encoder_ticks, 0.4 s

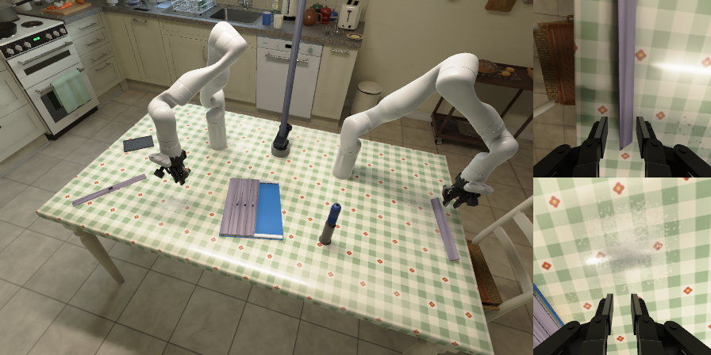R joints 43 38 64 113 -42 56 31, 455 -320 885, 0 0 -100, -18 -98 0, 21. L joints -49 39 37 101 -29 51 93, 196 773 862, 0 0 -100, 11 -99 0, 34. Camera 1116 223 1705, -68 -18 -71, -29 96 4
2543,2478,2771,3338,1572,2681,2399,21,1492,2487,2471,3196,1718,2623,3103,34

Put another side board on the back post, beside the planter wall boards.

2368,2507,2763,3284,1562,2713,2448,21,1492,2487,2471,3196,1718,2622,3103,34
